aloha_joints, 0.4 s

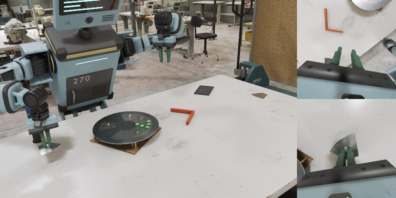R joints 112 69 -86 120 -95 88 -125, 437 -330 78, 0 0 -100, -6 -100 0, 7. L joints 139 74 -74 129 -64 112 1, 348 331 287, 1 0 -100, -87 -50 -1, 30. Torso joints 352. Base. Camera 1451 -444 645, -79 47 -39, 53 84 -6
[2.428, 1.284, -1.297, 2.245, -1.114, 1.948, 0.017, 0.27, 1.949, 1.197, -1.502, 2.092, -1.665, 1.528, -2.186, 0.06, 0.352, 0.000, 0.000, 0.000]

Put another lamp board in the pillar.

[2.422, 1.286, -1.300, 2.249, -1.119, 1.944, 0.015, 0.27, 1.986, 1.017, -1.458, 2.097, -1.622, 1.616, -1.552, 0.00, 0.354, 0.000, 0.000, 0.000]
